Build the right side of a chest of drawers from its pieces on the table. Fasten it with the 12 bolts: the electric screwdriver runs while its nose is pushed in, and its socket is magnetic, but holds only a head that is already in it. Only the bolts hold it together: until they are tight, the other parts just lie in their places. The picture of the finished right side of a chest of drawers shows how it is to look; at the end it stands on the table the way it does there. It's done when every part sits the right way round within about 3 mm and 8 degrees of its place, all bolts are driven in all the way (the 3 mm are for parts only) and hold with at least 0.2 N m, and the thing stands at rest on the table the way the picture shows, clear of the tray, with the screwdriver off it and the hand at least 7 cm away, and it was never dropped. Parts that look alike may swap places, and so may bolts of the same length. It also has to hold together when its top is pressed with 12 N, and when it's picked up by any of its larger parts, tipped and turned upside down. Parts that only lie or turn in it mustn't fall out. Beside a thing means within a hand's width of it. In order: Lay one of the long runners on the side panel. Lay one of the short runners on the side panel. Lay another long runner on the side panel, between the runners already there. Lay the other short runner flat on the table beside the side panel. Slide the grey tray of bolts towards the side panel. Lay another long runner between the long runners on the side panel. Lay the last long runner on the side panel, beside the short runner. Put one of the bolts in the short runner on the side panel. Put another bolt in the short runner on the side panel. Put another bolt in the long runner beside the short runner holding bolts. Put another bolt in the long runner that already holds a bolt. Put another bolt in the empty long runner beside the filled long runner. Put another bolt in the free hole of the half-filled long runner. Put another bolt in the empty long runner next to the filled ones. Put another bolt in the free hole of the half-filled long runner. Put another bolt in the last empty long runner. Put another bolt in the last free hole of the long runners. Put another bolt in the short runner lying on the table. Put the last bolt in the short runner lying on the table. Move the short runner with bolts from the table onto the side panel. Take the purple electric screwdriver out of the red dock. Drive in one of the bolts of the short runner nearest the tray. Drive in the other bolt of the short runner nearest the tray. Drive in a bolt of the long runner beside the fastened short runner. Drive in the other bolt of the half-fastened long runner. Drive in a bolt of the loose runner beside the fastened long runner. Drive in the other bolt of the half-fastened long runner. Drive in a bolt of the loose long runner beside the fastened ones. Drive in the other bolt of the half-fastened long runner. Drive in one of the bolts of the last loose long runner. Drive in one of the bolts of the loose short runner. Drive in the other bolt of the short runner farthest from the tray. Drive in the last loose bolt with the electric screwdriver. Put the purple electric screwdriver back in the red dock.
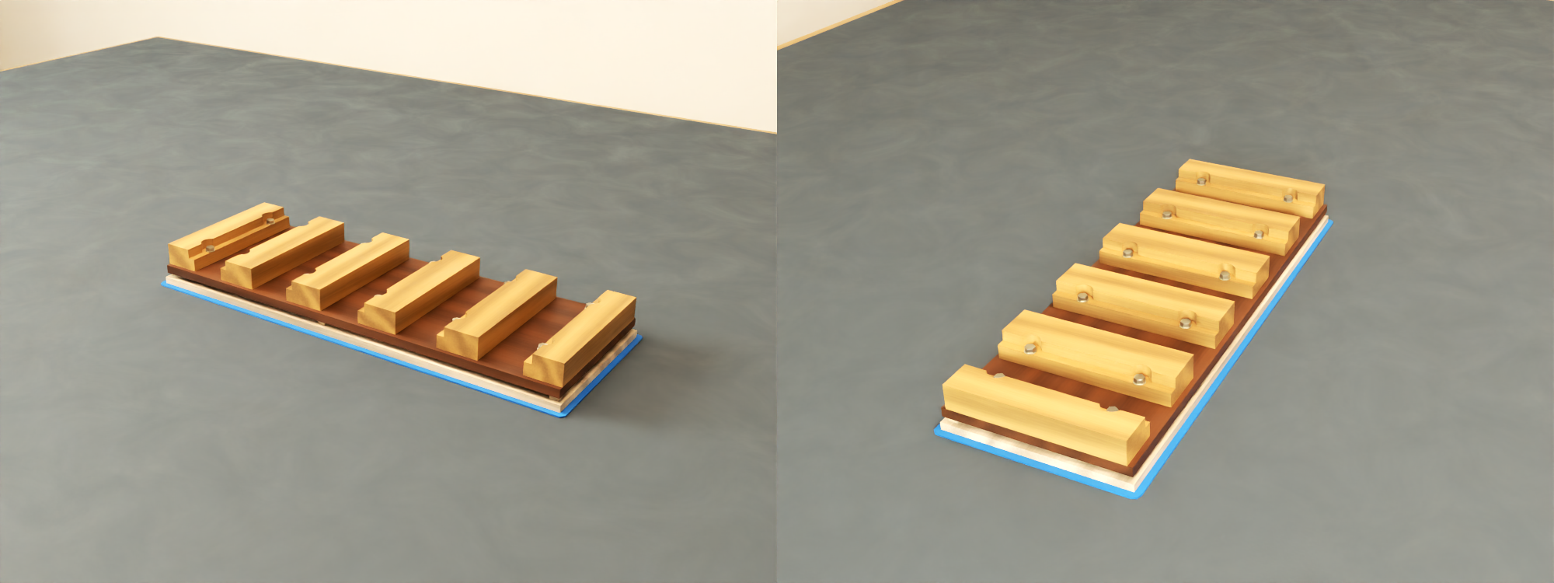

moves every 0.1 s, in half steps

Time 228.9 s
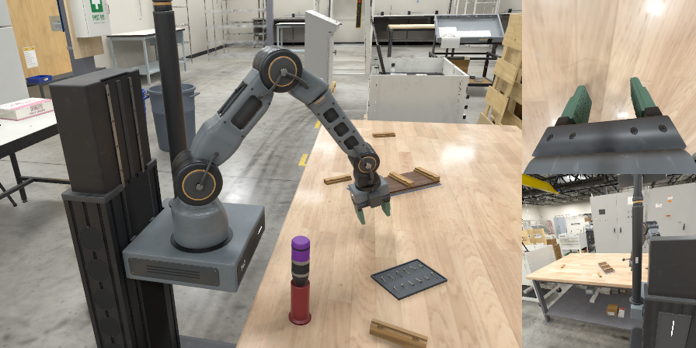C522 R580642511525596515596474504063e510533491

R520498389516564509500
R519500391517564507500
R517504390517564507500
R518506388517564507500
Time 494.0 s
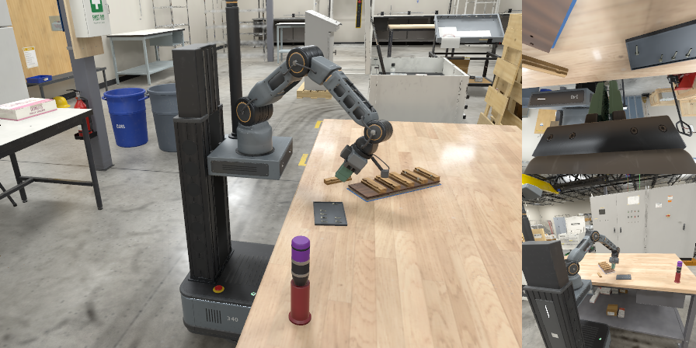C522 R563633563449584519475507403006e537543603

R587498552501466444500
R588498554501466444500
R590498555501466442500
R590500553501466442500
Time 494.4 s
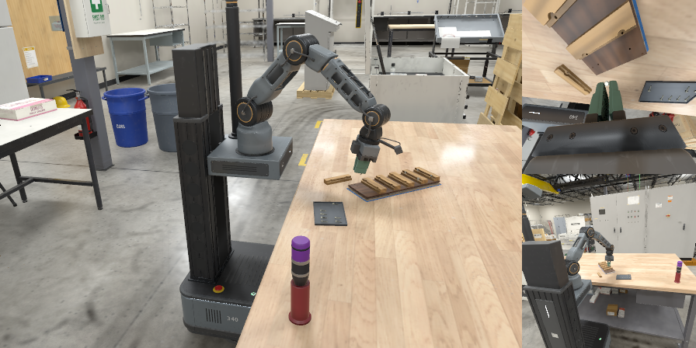C522 R583632576486599510507511401006e534535612

R589502552501466444500
R589504552499468448500
R587510552500474454500
R583520549500480465500
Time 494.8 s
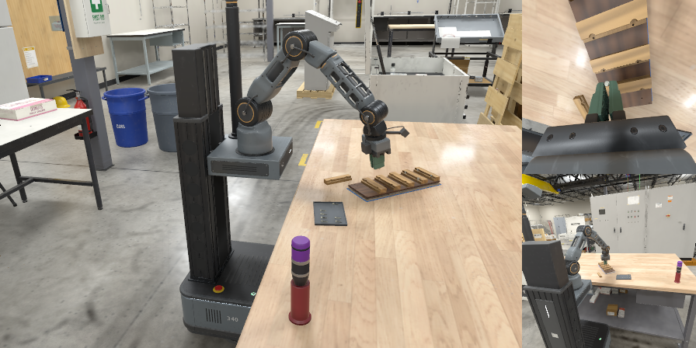C522 R600633585517598510530505405006e535533617

R569532542501486477500
R551536532500492487500
R531530520
R516520509
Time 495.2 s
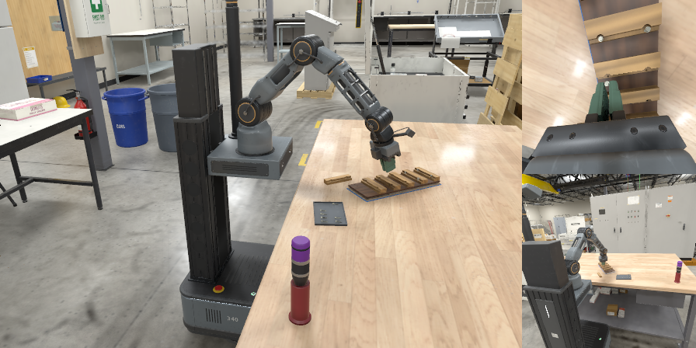C522 R613639594530595512538500408006e541537618

R505510504
hold
hold
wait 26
R500502500
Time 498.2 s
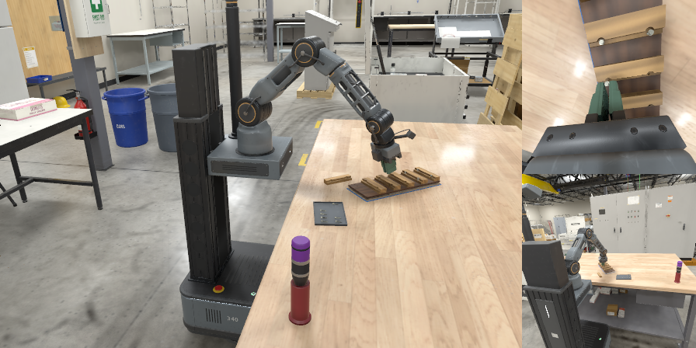C522 R614641594530595512538500408006e542538618

R500506500
R499510502
R499514502
R500514500
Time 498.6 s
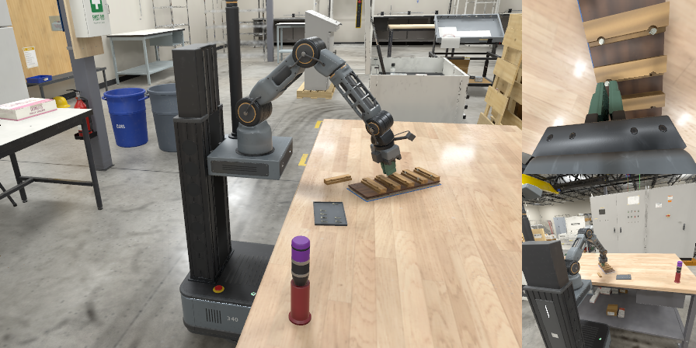C522 R614642594530595512538500408006e543539617

R501510498
R502508501
hold
R499504502
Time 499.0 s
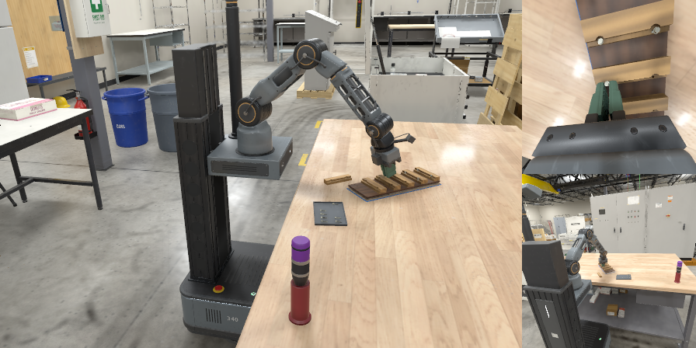C522 R614644594530595512538500408006e544540617

R496502499
hold
R501502498
hold
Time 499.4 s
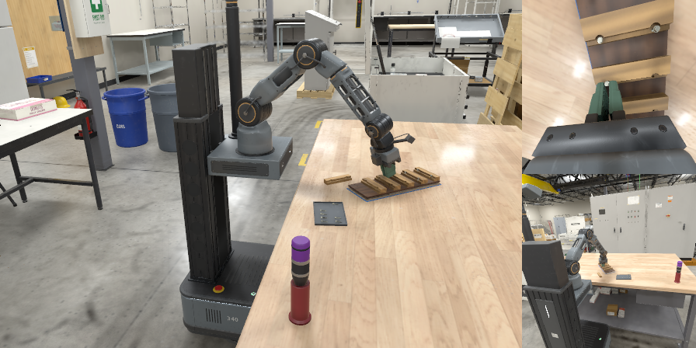C522 R614644594530595512538500408006e543540617

R502500499
R502500501
hold
R499502502
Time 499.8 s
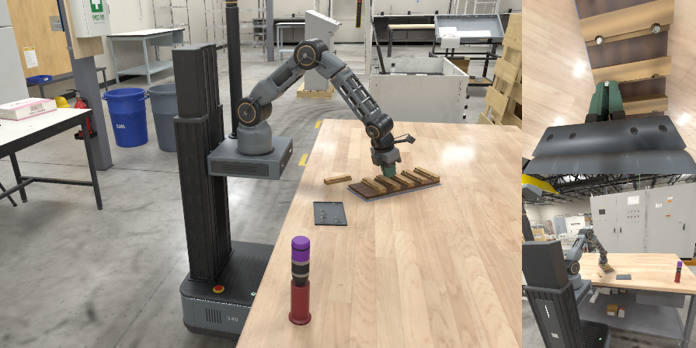C522 R614645594530595512538500408006e544540617

hold
hold
hold
hold
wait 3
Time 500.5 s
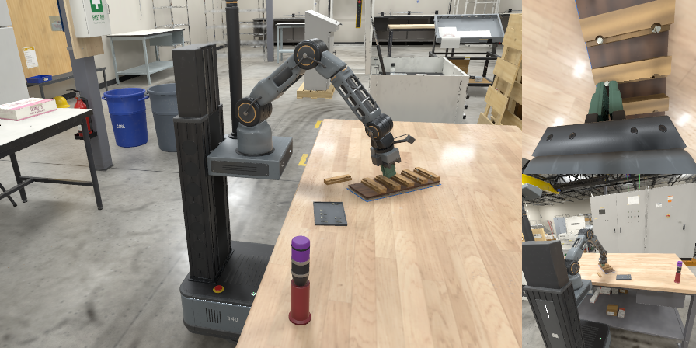C522 R614645594530595512538500408006e544540617

hold
hold
hold
hold
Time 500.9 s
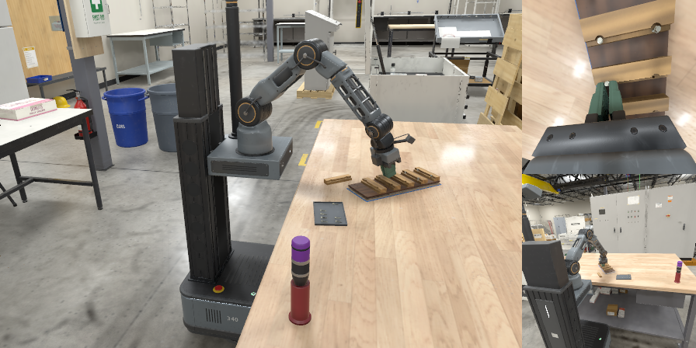C522 R614645594530595512538500408006e544540617

hold
hold
R501500498500500500515
R501500498500500500505
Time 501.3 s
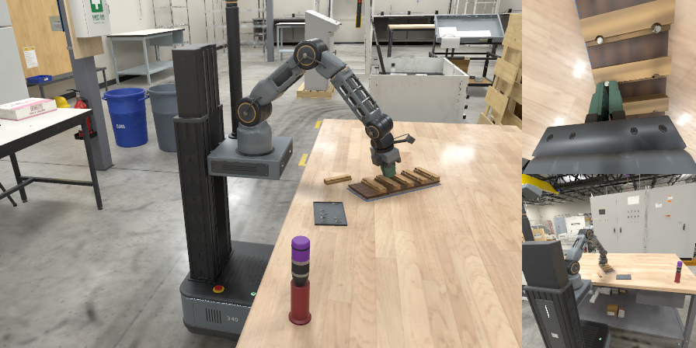C522 R614645594530595512538500408006e544540617

hold
hold
hold
hold
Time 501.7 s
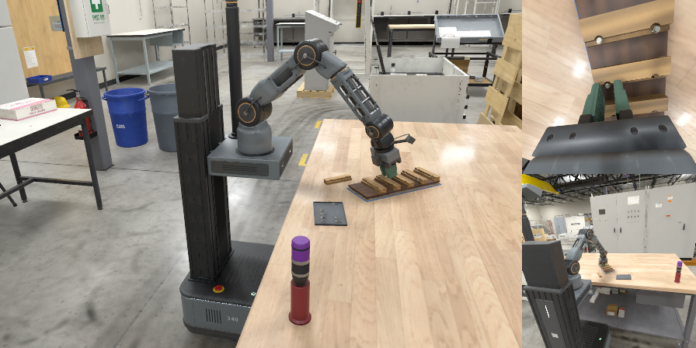C522 R614645594530595512538500408014e544540617

hold
hold
hold
hold
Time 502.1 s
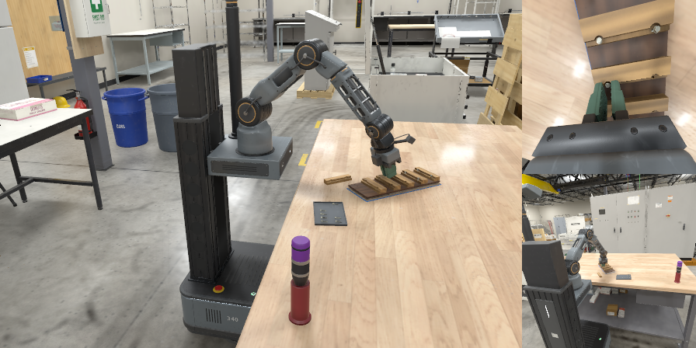C522 R614645594530595512538500408011e544540617

hold
hold
hold
hold
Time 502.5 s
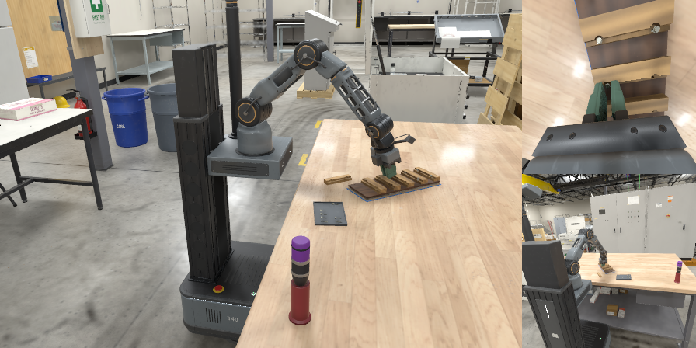C522 R614645594530595512538500408011e544540617

hold
hold
hold
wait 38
R500494500
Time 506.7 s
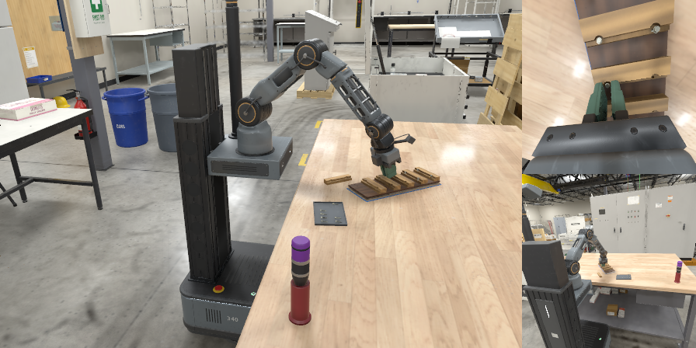C522 R614645594530595512538500408011e544540617

R500488500
R499484502
R499482502
R496482499
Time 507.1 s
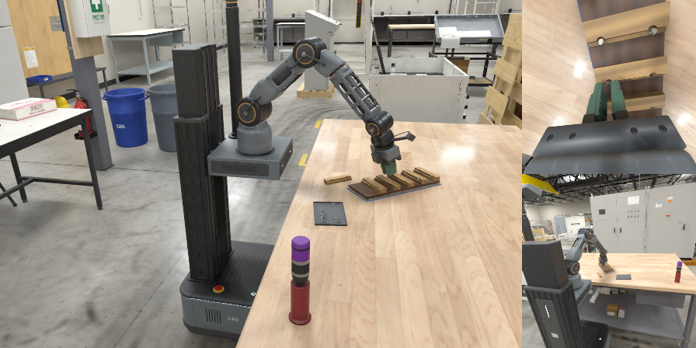C522 R614642594530595512538500407011e542538618

R490478491501498498505
R478470483
R466464475499492498500
R459466471495480496500
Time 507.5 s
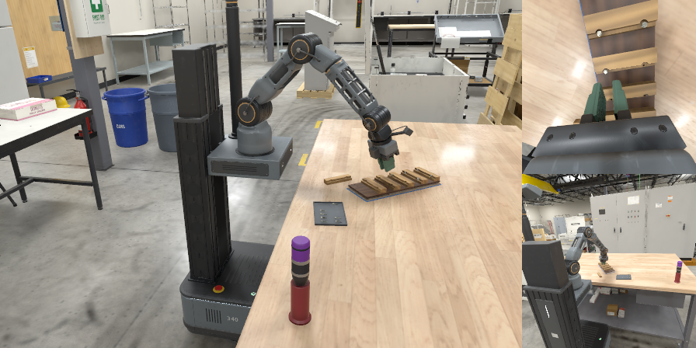C522 R610636591531594513540499409016e538535617

R458474466492466493497
R461486469491454489500
R465496472488444486500
R468500475484440483507
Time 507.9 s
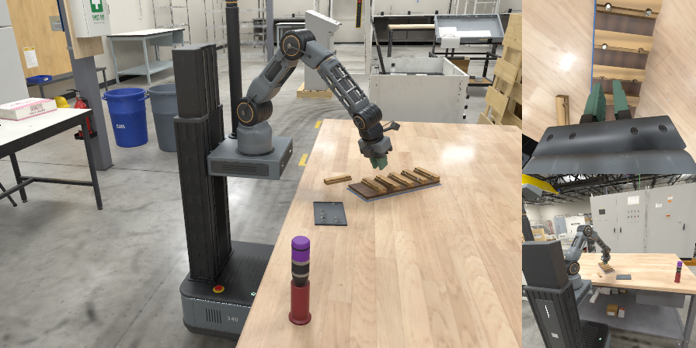C522 R602632586533593516562491422016e532532615

R470502476483440480500
R470502476481440480500
R470502476479440479500
R469502478477440478500
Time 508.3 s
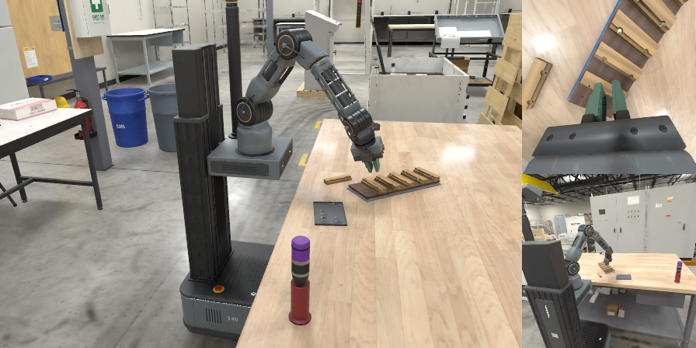C522 R595633580540590520587470462013e528531612

R472500477476440476500
R472500477474442475500
R469500478472444477500
R469500478470446476500
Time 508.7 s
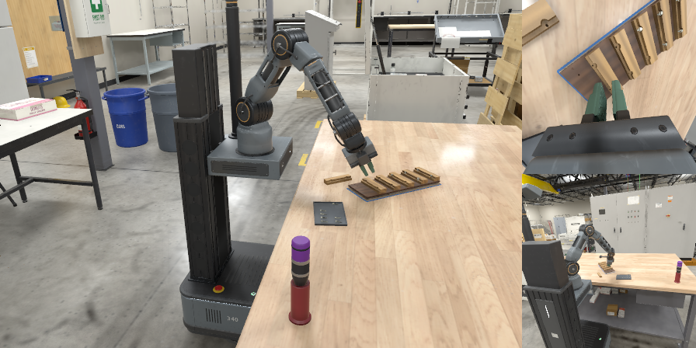C522 R589633575546586521587451507013e525530609

R472500477468446475500
R472500477466446475500
R472500477466448475500
R472500477464450474500
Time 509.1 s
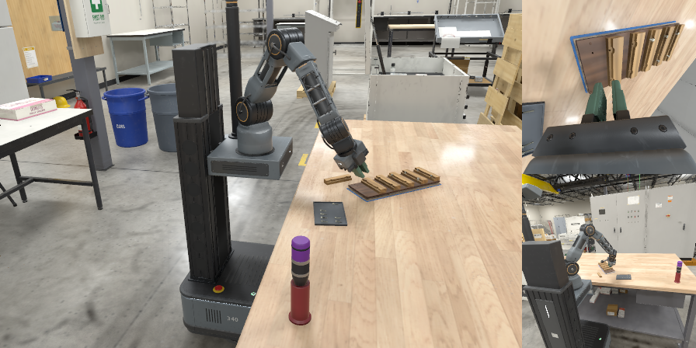C522 R583633570554582520567444549013e521530607

R472500475461452476500
R470500474459452477500
R470498474456454478500
R468500474455454478500
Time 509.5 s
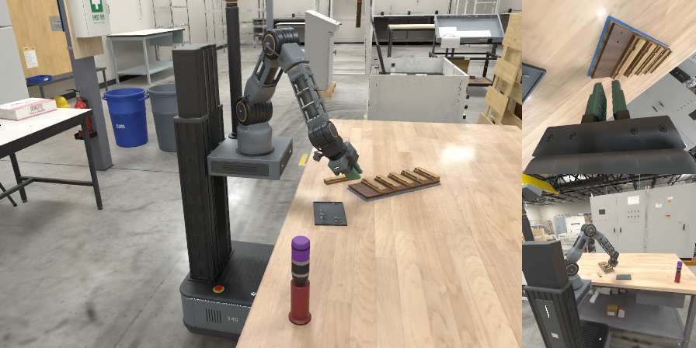C522 R577633566560578517539452579013e517530604

R468500475454456480500
R470502476451458481500
R470506476455462484500
R463516470460468486500
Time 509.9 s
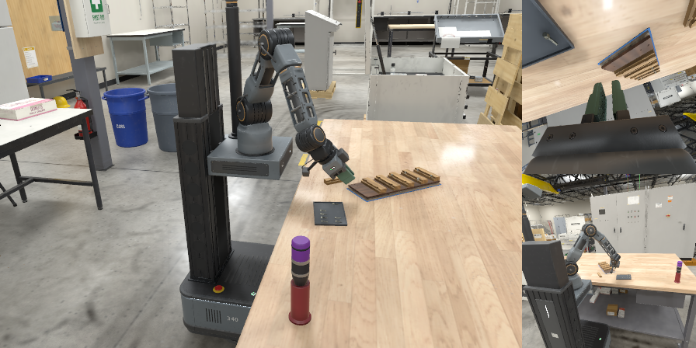C522 R570633560568573510503483599013e513530602

R460528467470476489500
R462538467481484494500
R466538473489492496500
R473530479
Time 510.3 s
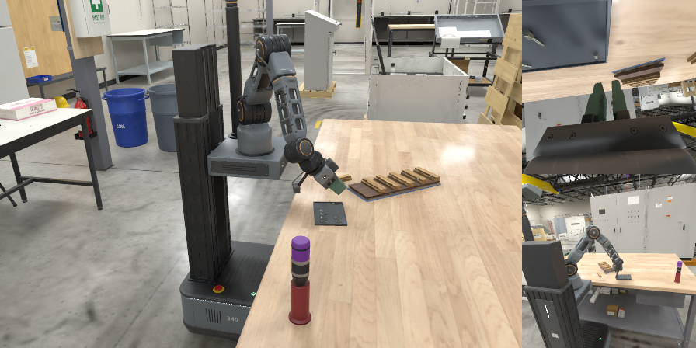C522 R562640553571570508490499599013e510534594

R483520488
hold
R498502499
hold
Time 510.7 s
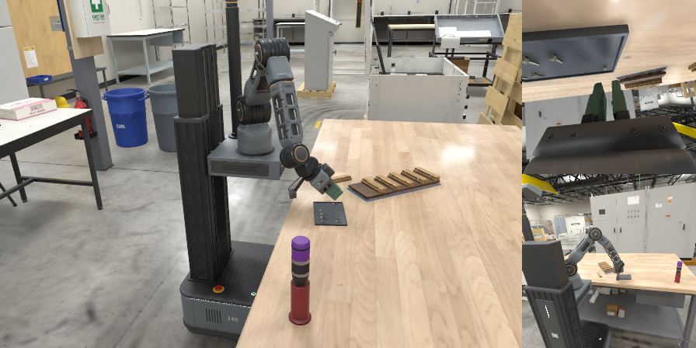C522 R560642552571570507490500599013e510536592

hold
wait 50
R500504500
R500508500
R501514498
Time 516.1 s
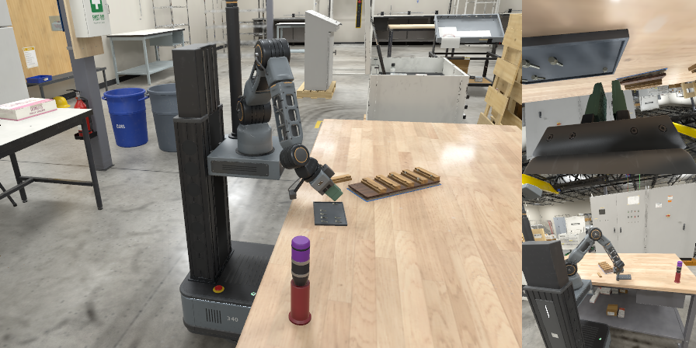C522 R560643552571570507490500600013e510537592

R501518498
R502518499
R502514501
R501508498
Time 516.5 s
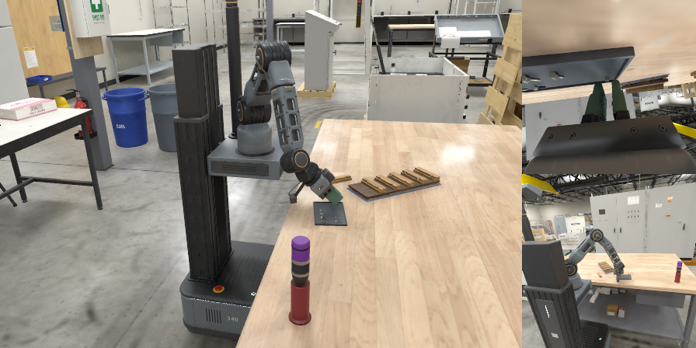C522 R560647552571570507490500600013e511539590

R499504496
R499502496
R500502494
R498500493
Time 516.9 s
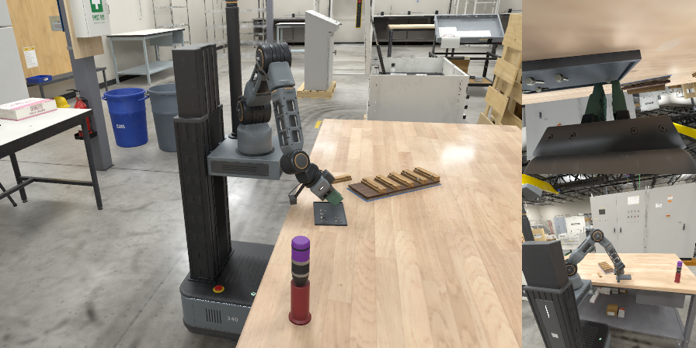C522 R560647550571570507490500600013e511540589

R499498491
hold
R499500496
hold
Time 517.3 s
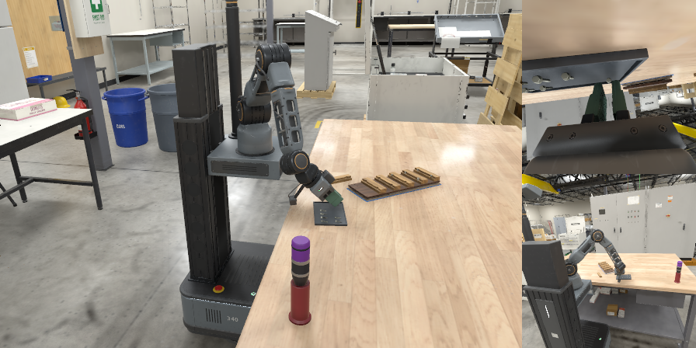C522 R560647549571570507490500600013e510540589

hold
hold
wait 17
R499500502500498500500
R501500504500496500500
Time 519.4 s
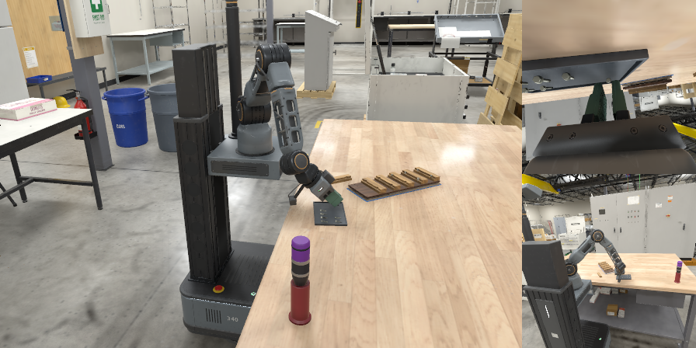C522 R560647549571570508489500599013e510540589

R501502504500496500500
R501504504
R501504502500498500500
R499504502
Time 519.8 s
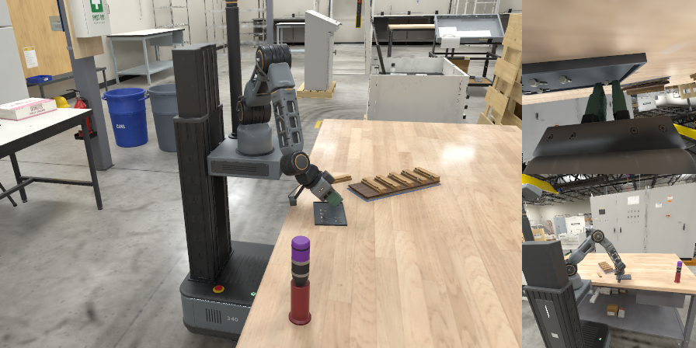C522 R560648550570570509487500599013e511540588

R500504500
hold
hold
R500500500499500502487
hold
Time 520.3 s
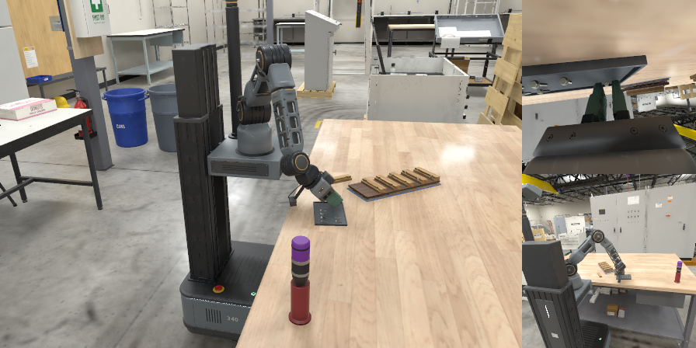C522 R560648550570571509487500599013e511541588

R502500501500500500500
hold
R500500500
hold
hold
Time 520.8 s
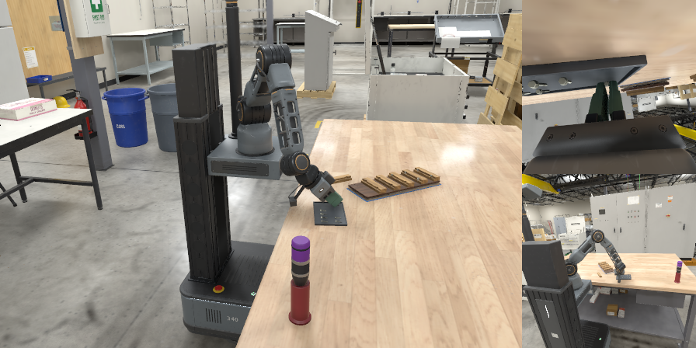C522 R560648550570571509487500599006e511541588

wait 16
R500494500
R500486500
R502480501
R504480501
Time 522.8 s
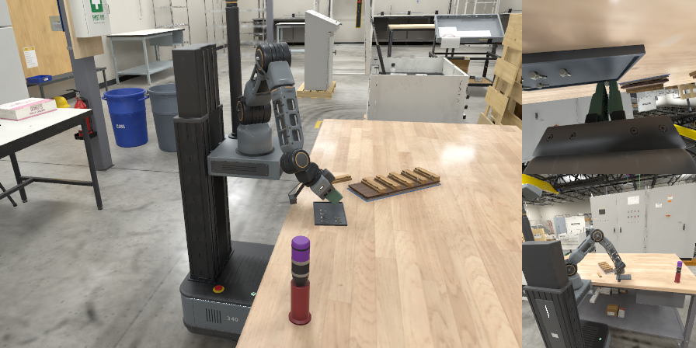C522 R560646550570571509487500599006e510539589

R513472506
R524458511
R536450517504506501500
R546450520510514503500
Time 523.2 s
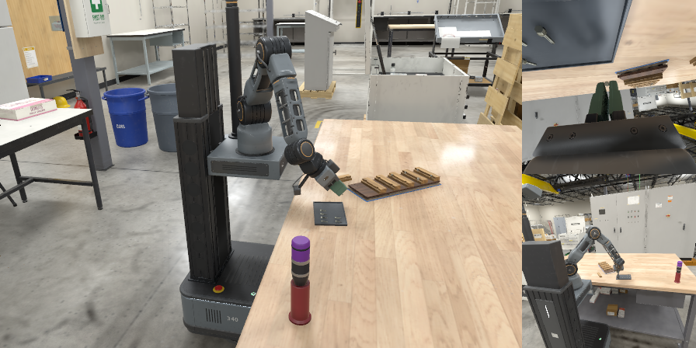C522 R563639552570571509488500599006e511534595

R548460521516526503500
R546472520524538505500
R541486517529548507500
R537494516533554508500
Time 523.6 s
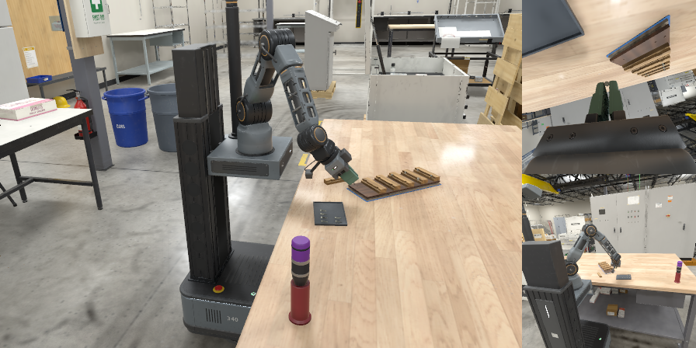C522 R573632556569572503510486599006e514530603

R533500514535556509500
R531500514534556511500
R531500514534556511500
R533500514533556508500
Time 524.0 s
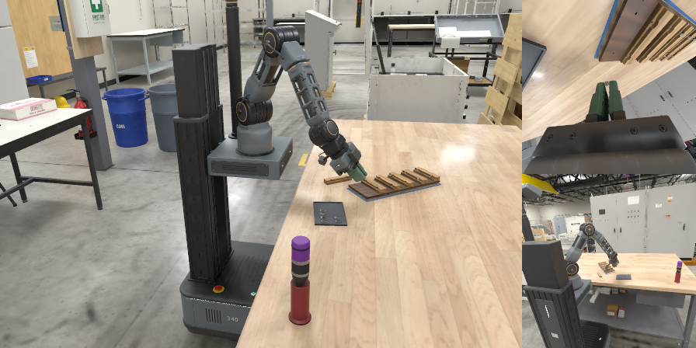C522 R581632559563578494552463577006e518528607

R531502514533554508500
R531500514533552510500
R529500513531550509500
R526500512529548507500
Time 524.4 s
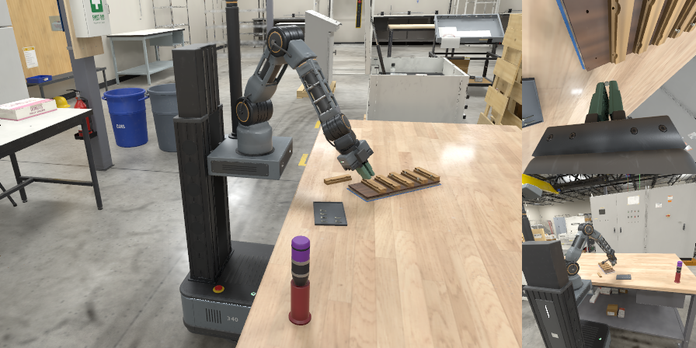C522 R587632562554583491578454543006e522528610

R524502511527546506500
R526500510527546506500
R528500513527546508500
R527498515529548509500
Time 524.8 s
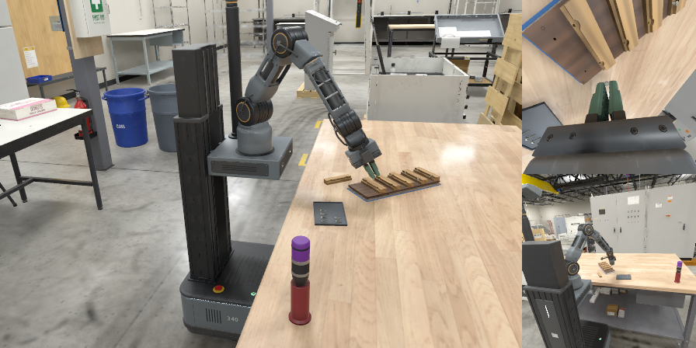C522 R592632564548587491588453510006e525529612

R528498517531550507500
R529500515531552507500
R531500516533554508500
R535498517535556509500
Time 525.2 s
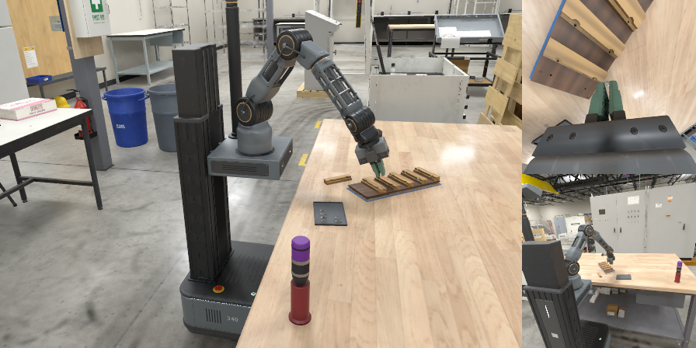C522 R599632568539592495585462464006e530532612

R534498519535556509500
R536498519535558509500
R536502519535558509500
R538504520535556509500
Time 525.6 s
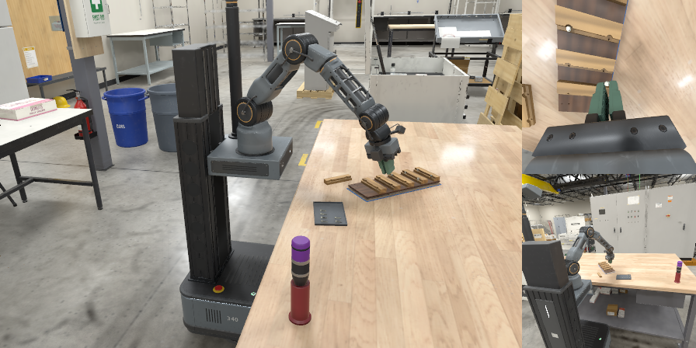C522 R605632571533594503567478429006e535535611

R542510521529548507500
R547518525523538507500
R547528525515524505500
R542534521508514500500
